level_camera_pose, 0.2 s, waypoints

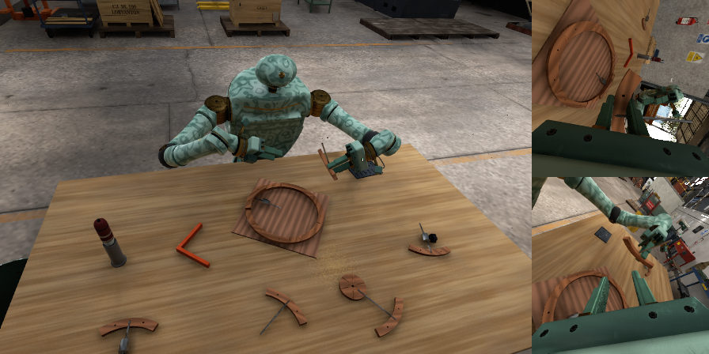R 71 614 806, 89 39 24, 46 -74 -49, 40. L 279 652 793, -87 46 -20, -45 -89 -8, 23. Base. Camera 1631, 4 66 75, 100 -6 0
R518654451589539524546426451040 L570663448413546480455411492023 B500500500

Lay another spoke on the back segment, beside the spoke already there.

R520648451594523524533421448044 L559656449406527478477405481000
